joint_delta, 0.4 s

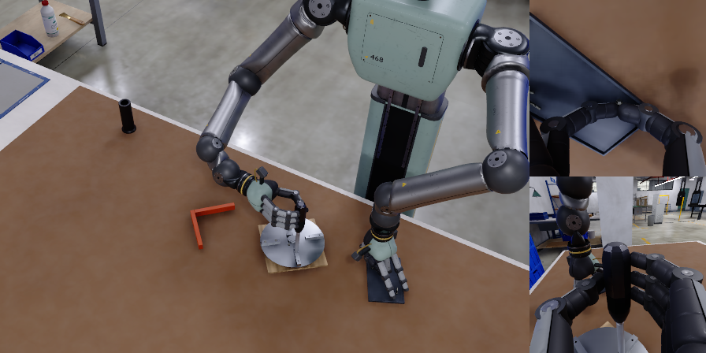R joints 16 35 -21 85 -65 34 103, 504 -85 194, 11 99 -3, 99 -11 4, 23, tips 0 -21 145, 23 20 146, 0 19 146, -23 19 147. L joints 84 22 -126 102 -54 -14 -131, 425 127 4, 1 2 -100, -48 -87 -3, 0, tips 0 9 129, 23 -103 129, 0 -6 131, -23 -102 129. Torso joints 784. Base. Camera 1499 333 1477, -61 -32 -73, -48 88 2

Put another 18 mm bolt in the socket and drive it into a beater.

R499500498497500498499485t500526488i500484494m500486495r500484494 L500499500499500500500500t500498498i500507506m500505497r500507506 B500500500
